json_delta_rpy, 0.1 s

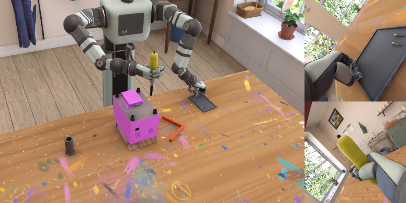R 642 -31 406, 2 100 5, 100 -2 0, 0, tips 11 47 97, 17 37 102, 4 33 100, -10 37 101. L 420 339 0, 1 11 -99, -5 -99 -11, 0, tips 15 -34 89, 16 -45 90, 6 -37 54, -8 -35 49. Base. Camera 1753 -579 1218, -71 32 -63, 37 93 7

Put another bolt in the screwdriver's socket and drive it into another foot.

{"right": {"position": {"x": -5.4, "y": 11.7, "z": 4.7}}, "left": {"middle": {"middle_x": 0.0, "middle_y": -1.0, "middle_z": -0.8}}}
